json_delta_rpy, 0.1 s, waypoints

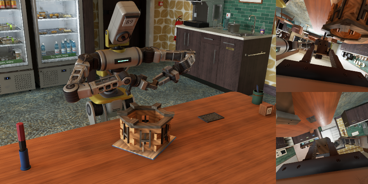R 340 75 269, -4 92 -38, -99 1 12, 33. L 343 103 292, -5 -92 -38, 99 -1 -11, 50. Base. Camera 1688 -857 827, -80 49 -34, 52 85 1

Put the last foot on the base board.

{"right": {"position": {"x": -0.6, "y": -2.8, "z": -1.0}, "rotation": {"roll": -0.4, "pitch": 0.3, "yaw": 0.2}, "grip": 0.00}, "left": {"position": {"x": -0.3, "y": 2.2, "z": 1.0}, "rotation": {"roll": 0.6, "pitch": -0.3, "yaw": 0.0}}, "base": {"forward": 0.0, "left": -0.1, "turn_left": 0.0}}
